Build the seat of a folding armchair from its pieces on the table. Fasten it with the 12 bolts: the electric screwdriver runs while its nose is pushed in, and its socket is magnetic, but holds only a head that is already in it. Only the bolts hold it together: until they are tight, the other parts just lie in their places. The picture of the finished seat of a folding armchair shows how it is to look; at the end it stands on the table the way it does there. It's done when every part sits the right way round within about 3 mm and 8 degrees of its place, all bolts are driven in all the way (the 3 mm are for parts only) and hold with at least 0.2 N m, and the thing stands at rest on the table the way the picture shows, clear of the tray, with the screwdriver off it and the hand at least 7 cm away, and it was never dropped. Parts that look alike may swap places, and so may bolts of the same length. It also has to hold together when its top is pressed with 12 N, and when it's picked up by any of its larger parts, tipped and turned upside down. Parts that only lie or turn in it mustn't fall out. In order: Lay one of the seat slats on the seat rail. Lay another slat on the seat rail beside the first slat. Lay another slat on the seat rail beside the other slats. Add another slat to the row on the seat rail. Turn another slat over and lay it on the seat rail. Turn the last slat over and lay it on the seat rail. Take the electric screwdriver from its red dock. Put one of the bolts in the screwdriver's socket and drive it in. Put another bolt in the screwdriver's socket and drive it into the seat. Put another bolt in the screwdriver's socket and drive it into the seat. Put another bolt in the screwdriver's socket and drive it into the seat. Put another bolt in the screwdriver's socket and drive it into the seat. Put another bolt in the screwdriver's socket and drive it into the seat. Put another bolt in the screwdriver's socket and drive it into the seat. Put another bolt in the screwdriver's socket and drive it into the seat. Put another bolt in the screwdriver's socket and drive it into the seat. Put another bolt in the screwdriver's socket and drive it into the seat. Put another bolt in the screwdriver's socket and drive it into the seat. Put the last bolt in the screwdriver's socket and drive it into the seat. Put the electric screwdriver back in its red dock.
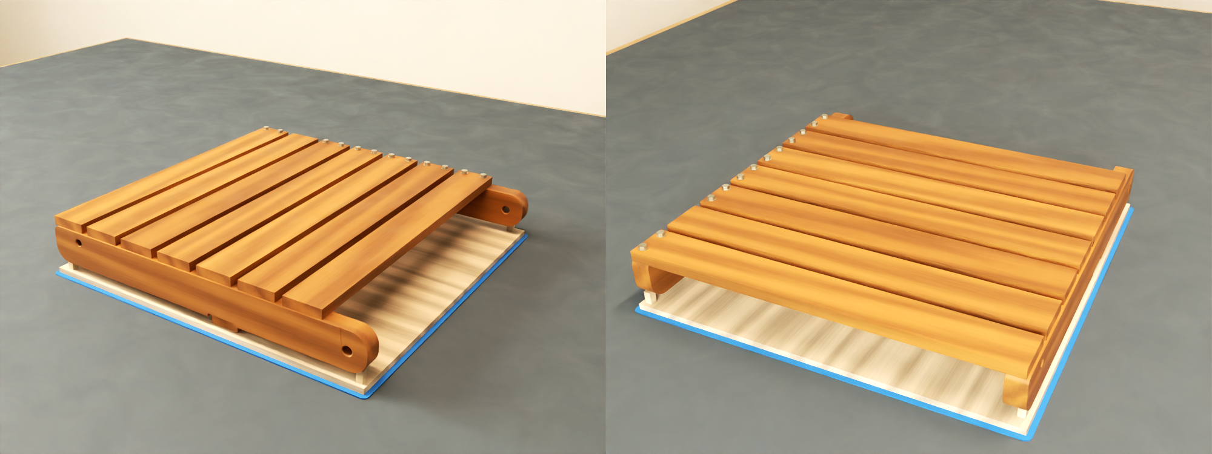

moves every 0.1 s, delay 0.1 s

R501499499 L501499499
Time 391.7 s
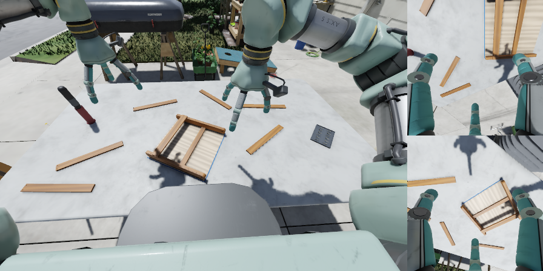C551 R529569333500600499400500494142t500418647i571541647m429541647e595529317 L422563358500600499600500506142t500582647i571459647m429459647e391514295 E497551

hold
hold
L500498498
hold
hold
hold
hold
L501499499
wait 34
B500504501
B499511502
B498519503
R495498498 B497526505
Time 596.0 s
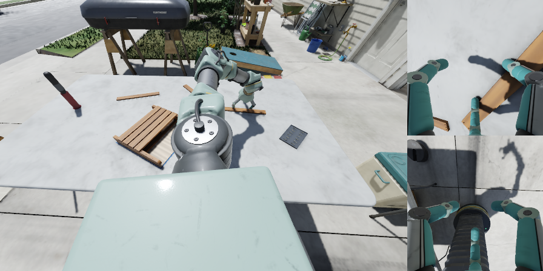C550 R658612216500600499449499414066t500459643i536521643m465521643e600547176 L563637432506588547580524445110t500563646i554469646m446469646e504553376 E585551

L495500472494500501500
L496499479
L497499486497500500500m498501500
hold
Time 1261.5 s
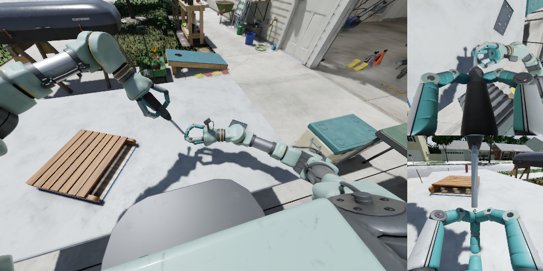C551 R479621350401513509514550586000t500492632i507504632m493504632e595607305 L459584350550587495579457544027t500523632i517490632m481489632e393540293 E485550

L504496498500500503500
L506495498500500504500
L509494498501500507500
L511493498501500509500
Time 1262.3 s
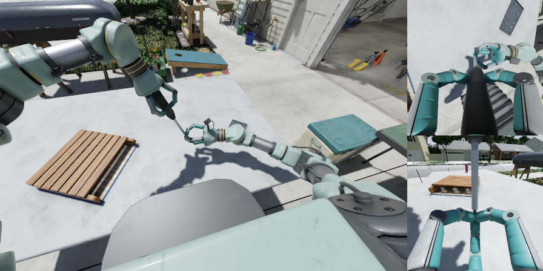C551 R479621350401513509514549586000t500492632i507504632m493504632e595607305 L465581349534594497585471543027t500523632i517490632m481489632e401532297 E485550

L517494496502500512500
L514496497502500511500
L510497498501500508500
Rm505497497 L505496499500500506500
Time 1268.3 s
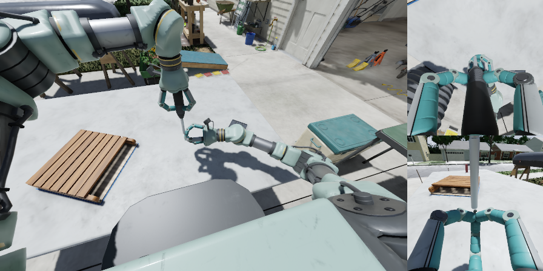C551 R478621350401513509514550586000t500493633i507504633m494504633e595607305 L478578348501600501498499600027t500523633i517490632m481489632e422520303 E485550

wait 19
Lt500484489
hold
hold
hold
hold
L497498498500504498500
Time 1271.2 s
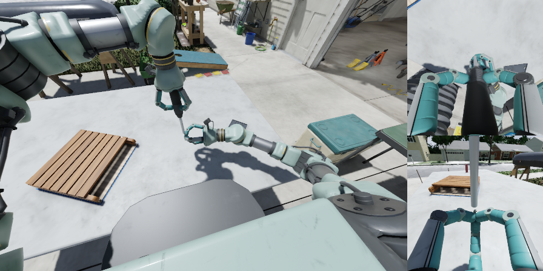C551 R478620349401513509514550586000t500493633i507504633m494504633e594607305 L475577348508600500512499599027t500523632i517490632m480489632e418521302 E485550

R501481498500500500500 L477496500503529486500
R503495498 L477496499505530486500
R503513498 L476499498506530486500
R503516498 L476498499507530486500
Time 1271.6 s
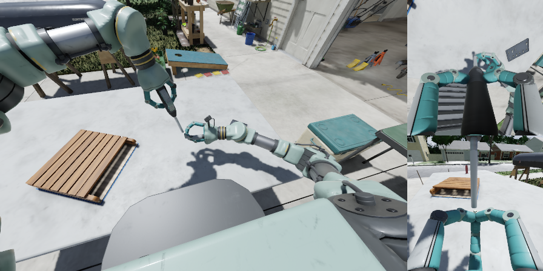C551 R480618349401513509514550586000t500493633i507504633m494505633e596605306 L467577348526597499548488587027t500523632i517490632m481489632e406526298 E485550

L476497500509529485500
L477496500510529485500
R499499499 L479499500511527485500
L485501499510521488500
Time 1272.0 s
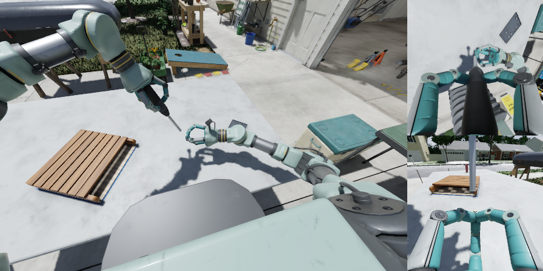C551 R480621349401513509514550586000t500493633i507504633m494505633e596608303 L458576348543590496573468561027t500523632i517490632m481489632e395533293 E485550

L492504499507515492500
L499505498504508496500
L503504498
hold
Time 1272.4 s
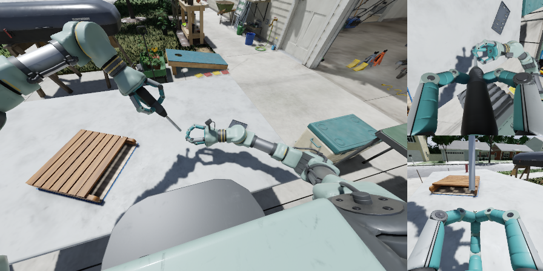C551 R480621349401513509514550586000t500493633i507504633m494505633e596608304 L456578349551586495578456544027t500523632i517490632m481489632e391538291 E485550

hold
L500499498
hold
hold
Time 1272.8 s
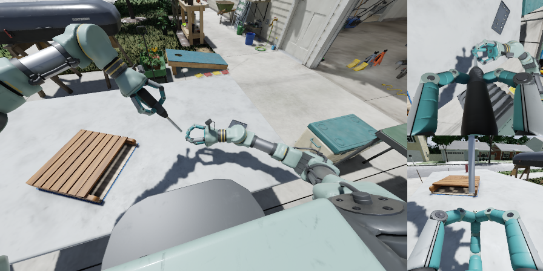C551 R480621349401513509514550586000t500493633i507504633m494505633e596608304 L456579348551586495578456544027t500523632i517490632m481489632e391539291 E485550

hold
Lm519512485
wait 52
L502499501
L505502505
L507505505
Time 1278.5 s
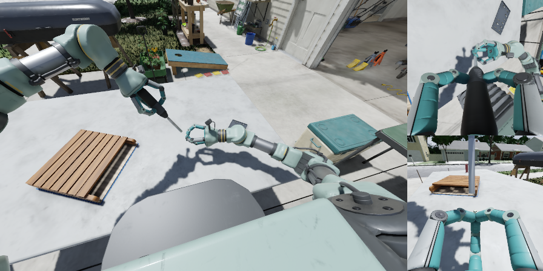C551 R480621349401513509514550586000t500493633i507504633m494505633e596608304 L456579348551586495578456544027t500523632i517490632m481489632e391539292 E485550

L507507501
L504506498500500500500
L502505497i482511486
L501503497
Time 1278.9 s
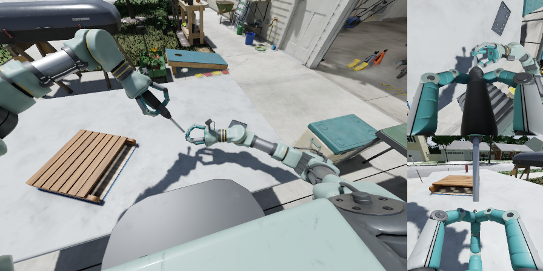C551 R480621349401513509514550586000t500493633i507504633m494505633e596608303 L459582350551586495578456544027t500523632i517490632m481489632e393540293 E485550

L502502498500500501500
L502501498
L503500499500500502500
L503498498
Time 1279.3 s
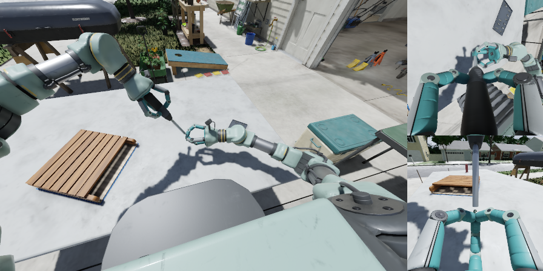C551 R480621349401513509514550586000t500493633i507504633m494505633e596608304 L460584350551586495578457544027t500523632i517490632m481489632e393541294 E485550

L503497498
L503496498500500501500
R500498498 L503496498
L504495498501500503500
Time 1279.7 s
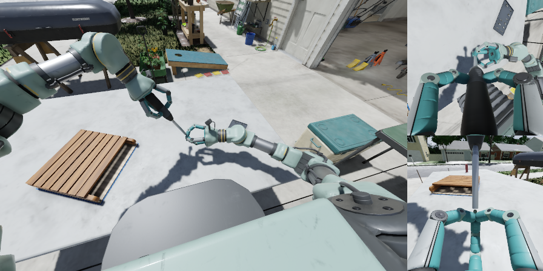C551 R480621349401513509514550586000t500493633i507504633m494505633e596608304 L461584350549587495579458544027t500523632i517490632m481489632e394541294 E485550

L504495498501500504500
L507493498501500506500
L510492498501500508500
L514492497501500511500
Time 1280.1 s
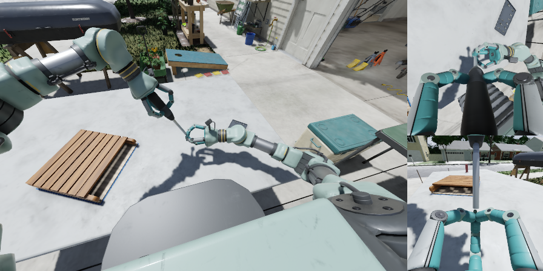C551 R480621349401513509514550586000t500493633i507504633m494505633e596608303 L463583350545589496581462544027t500523632i517490632m481489632e396538295 E485550

L515492497501500513500
L517493497501500513500
L517493497501500513500
L516494496501500512500
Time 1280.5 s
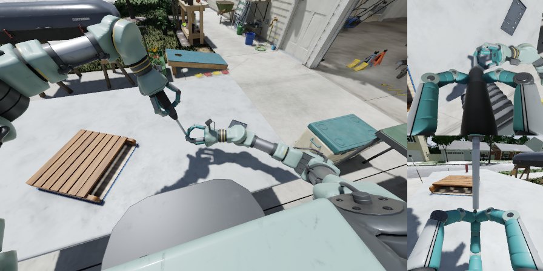C551 R480621349401513509514550586000t500493633i507504633m494505633e596608303 L468581349530595496586474544027t500523632i517490632m481489632e404531299 E485550

L514495496501500511500
L511496496501500509500
L507497497501500506500
L503497498501500503500
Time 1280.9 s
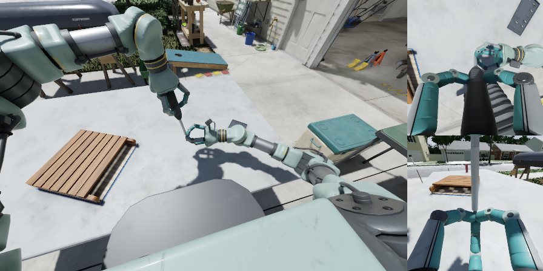C551 R480621349401513509514550586000t500493633i507504633m494505633e596608303 L473580348516599497589487543027t500523632i517490632m480489632e413525301 E485550

hold
hold
hold
L500498498
hold
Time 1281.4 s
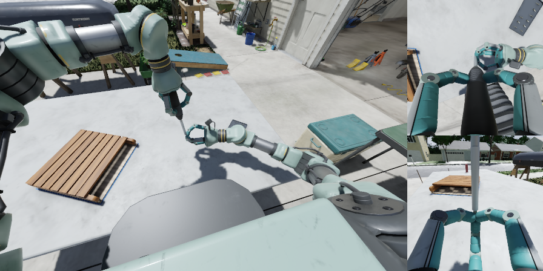C551 R480621349401513509514550586000t500493633i507504633m494505633e596608303 L474580348513599498589489543027t500523632i517490632m480489632e415524302 E485550

hold
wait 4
L499499498
hold
hold
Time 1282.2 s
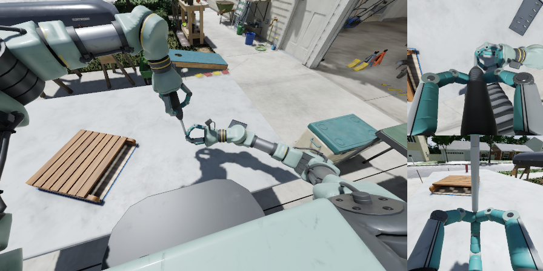C551 R480621349401513509514550586000t500493633i507504633m494505633e596608303 L474580348513599498589489543027t500523632i517490632m480489632e415524302 E485550

hold
hold
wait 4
L500498499
L501498503497498502500
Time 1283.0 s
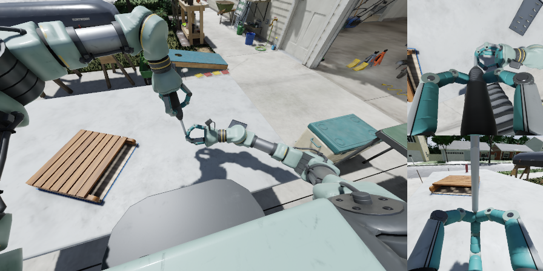C551 R480621349401513509514550586000t500493633i507504633m494505633e596608303 L474580348513599498589489543027t500523632i517490632m480489632e415524302 E485550

L504499508493496504500
L508499510491493507500
L513500509493491510500i482512486
L516499502498490513500m520512485
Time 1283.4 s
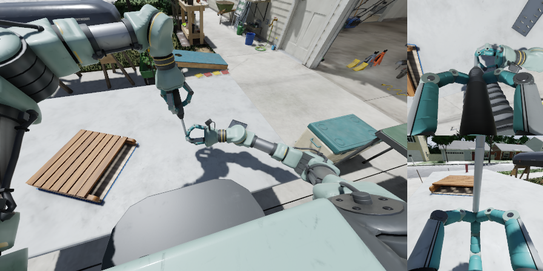C551 R480621349401513509514550586000t500493633i507504633m494505633e596608303 L476580351509599491588496548027t500523632i517490632m481489632e423523304 E485550

L518499494504489514500
L514499485509488512500
Rt500505497m506496495 L508499479514487507500e490496497
Rt500505496i493496495m507495494 L497499479515487499500
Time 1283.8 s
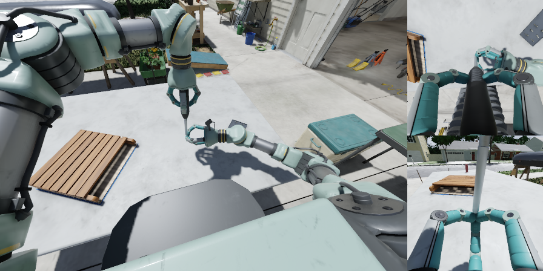C551 R480621349401513509514550586000t500493633i507504633m493505633e595608303 L482581350494600493579509560027t500523632i517490633m481489632e434519305 E485550

Rt500506496i492495494m508494493 L487499482514488492500
L480500489507487487500
L478500497500487484500t500484490
L482499508492487487500
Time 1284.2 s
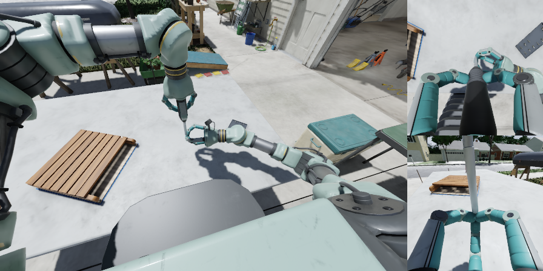C551 R480621349401513509514550586000t500493633i507504633m493505633e595608304 L480580345498600509569495572027t500523632i517490633m481489632e419521303 E485550

L489499516487488492500i482512485
L501498518485488499500
L511498516486488507500
L518497508492487512500
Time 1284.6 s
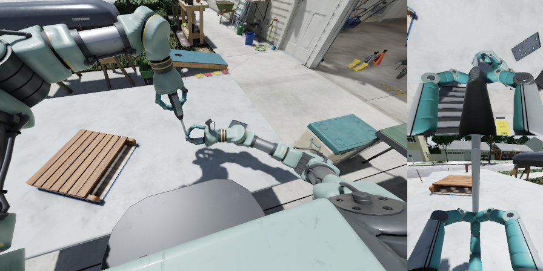C551 R480621349401513509514550586000t500493633i507504633m493505633e596608304 L475580349511599496553497584027t500523632i517490633m481489632e418526303 E485550

L521497499499487516500
L517498489507487514500
L510498482513488510500
L499498479515488502500
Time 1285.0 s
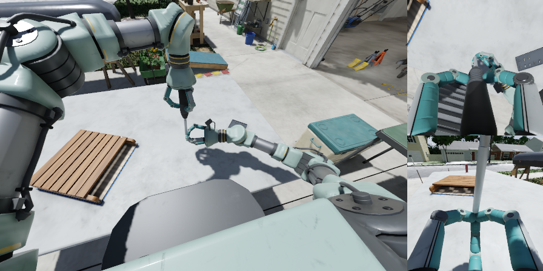C551 R480621349401513509514550586000t500493633i507504633m493505633e595608303 L482580350495600492538509592027t500523632i517490632m481489632e433521306 E485550

L490498481514488495500
L483499487509487488500i482511485
L480499495503487485500
L485498505496487488500
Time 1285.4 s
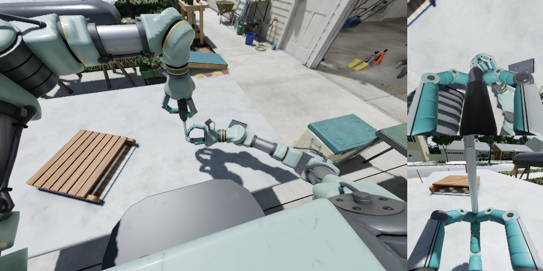C551 R480621349401513509514550586000t500493633i507504633m493504633e595608304 L480580345498600509522491597027t500523632i517490632m481489632e421522303 E485550

L494497512490487495500m519513485
Rt500505496m508495494 L504497511491488502500
Rt500503497i494497496m505496496 L509497504495489506500
L508496498499492505500i482511486m519512486
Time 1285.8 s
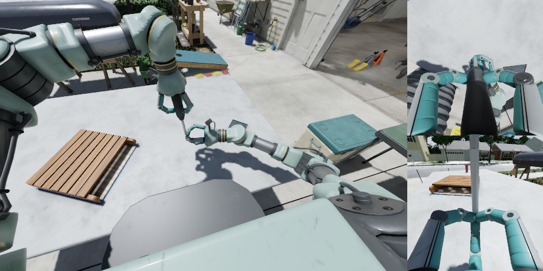C551 R480621349401513509514550586000t500493633i507504633m493504633e596608304 L478580348507600501504499600027t500523632i517490632m481489632e419525303 E485550

L502495497501496503500
L498494498
L498493498
L499494499t500485490
